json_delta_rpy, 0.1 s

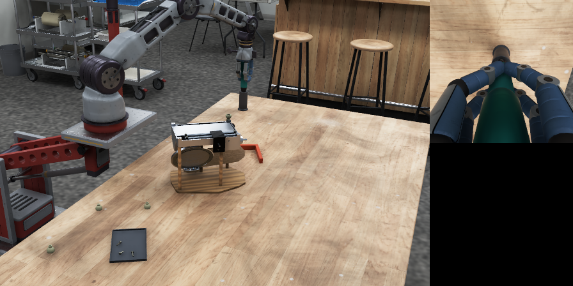R 597 663 151, 0 0 -100, 0 100 0, 0, tips 20 -2 145, 18 9 146, -18 7 146, -18 -8 145. Base. Camera 1390 -1491 825, -36 84 -40, 91 41 2

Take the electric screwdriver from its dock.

{"arm": {"position": {"x": 0.1, "y": 0.0, "z": 13.9}}}
